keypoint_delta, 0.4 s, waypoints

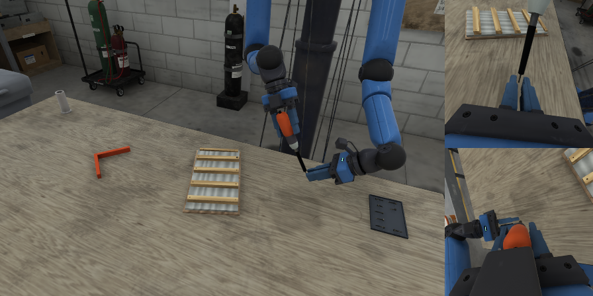R 200 453 728, 27 82 -50, -79 48 37, 39. L 284 586 685, -73 59 35, 43 0 90, 12. Base. Camera 665, 0 58 82, 100 -1 0

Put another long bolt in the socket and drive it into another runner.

R431481528442535525500492499 L578479486578567480581573479 B500500500
